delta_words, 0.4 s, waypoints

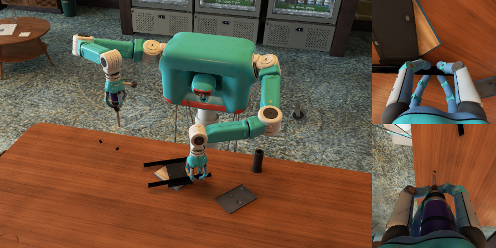R -293 896 1396, 1 100 2, -81 2 -58, 23, tips 0 -15 122, 18 0 122, 0 21 122, -18 0 122. L 54 1109 1174, 0 100 0, 53 0 85, 21, tips 0 17 123, 18 0 122, 0 -18 122, -18 0 123. Base. Camera 1156, 0 58 81, 100 -1 0

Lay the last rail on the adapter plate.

R up 1 close 15t501518490i461506463m501459461r534508473 L down 14 near 2 tipaway 0 close 15t498479488i479506488m491523487r528505483 B500500500
